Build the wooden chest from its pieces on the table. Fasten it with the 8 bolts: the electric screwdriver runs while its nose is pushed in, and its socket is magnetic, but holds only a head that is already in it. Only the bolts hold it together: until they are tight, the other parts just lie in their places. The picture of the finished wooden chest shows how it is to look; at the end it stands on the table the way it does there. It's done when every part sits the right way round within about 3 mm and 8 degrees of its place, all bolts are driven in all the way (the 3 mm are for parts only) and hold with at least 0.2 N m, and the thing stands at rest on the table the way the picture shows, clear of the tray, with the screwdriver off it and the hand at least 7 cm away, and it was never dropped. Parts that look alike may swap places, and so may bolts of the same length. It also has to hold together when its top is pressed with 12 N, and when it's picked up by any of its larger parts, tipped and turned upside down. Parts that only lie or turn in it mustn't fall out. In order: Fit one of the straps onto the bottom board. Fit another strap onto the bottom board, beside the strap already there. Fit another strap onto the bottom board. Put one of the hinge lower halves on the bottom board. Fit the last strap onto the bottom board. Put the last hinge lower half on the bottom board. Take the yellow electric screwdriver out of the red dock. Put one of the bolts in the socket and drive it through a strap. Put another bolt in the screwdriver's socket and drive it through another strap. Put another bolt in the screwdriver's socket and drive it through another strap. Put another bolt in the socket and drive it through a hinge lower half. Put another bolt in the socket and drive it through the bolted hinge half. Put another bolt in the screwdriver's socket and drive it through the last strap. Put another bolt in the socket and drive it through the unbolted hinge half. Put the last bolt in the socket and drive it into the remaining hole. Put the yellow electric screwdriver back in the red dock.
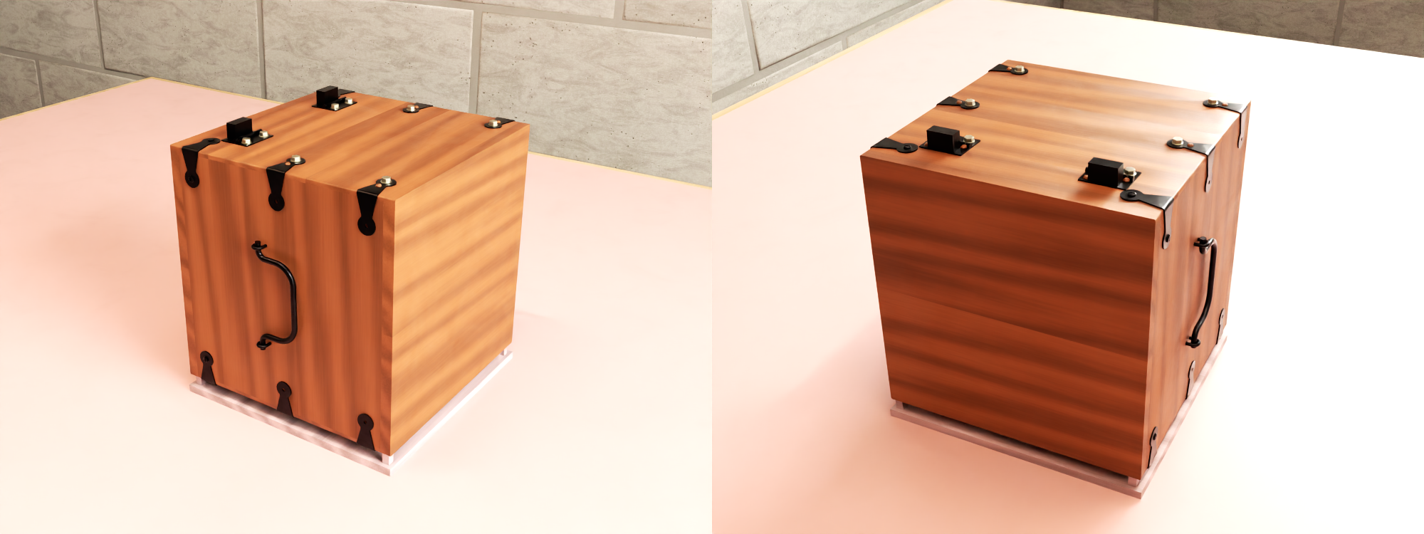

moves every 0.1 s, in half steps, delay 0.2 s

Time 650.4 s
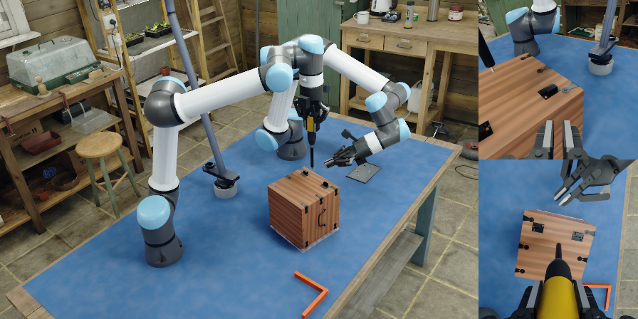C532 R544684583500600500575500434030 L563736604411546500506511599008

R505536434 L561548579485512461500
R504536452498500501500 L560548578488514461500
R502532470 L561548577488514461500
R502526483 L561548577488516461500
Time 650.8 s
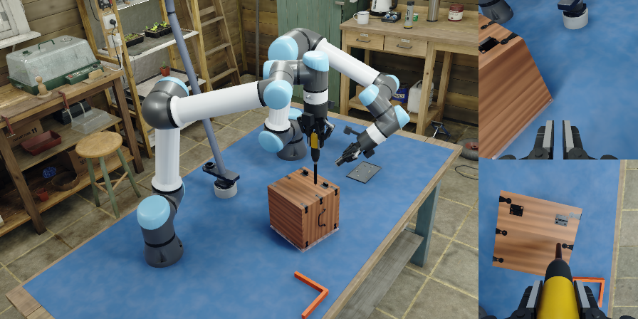C532 R545692568499600500575501434030 L577746621426567500518519597008

R501516494 L562550578488518461500
R500508500 L562550578491518462500
L562548578491518462500
L561546579492518460500
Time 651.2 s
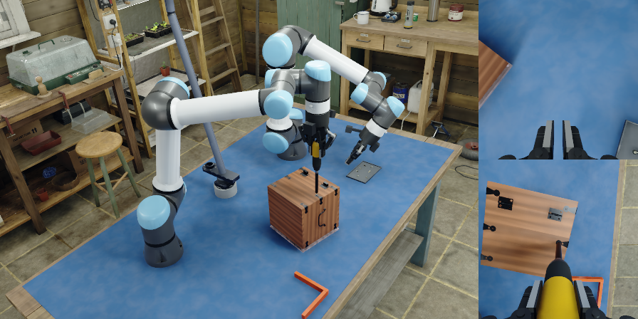C532 R546697565499600500575501434030 L590757638446584500534522592008

L561546579495518461500
R500500500 L561546577495518461500
L561546577496520462500
L557546575498520464500
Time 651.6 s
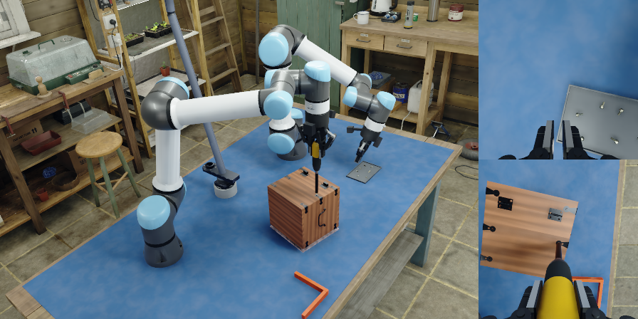C532 R546697565499600500575501434030 L604767655470595500550516585008

L551548567500516467500
L540548552501512472500
L527546535500510480500
L515540519501506489500
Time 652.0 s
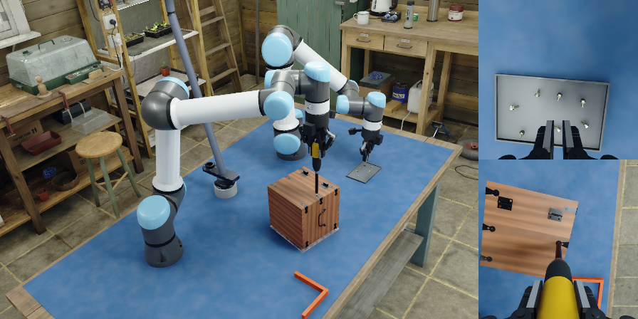C532 R546697565499600500575501434030 L616778670492600500563505578008

L507528510
L502516503
L500508500
hold
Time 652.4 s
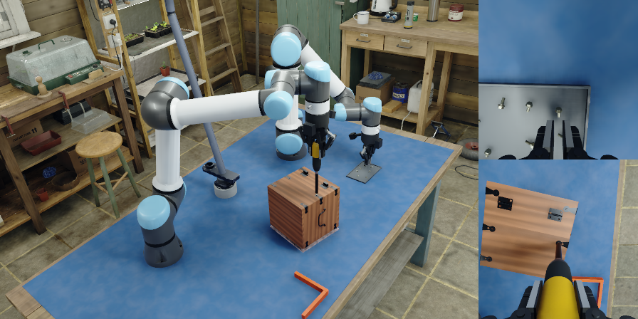C532 R546697565499600500575501434030 L619785674499600500566500576008

hold
hold
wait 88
L500504500
L501508502
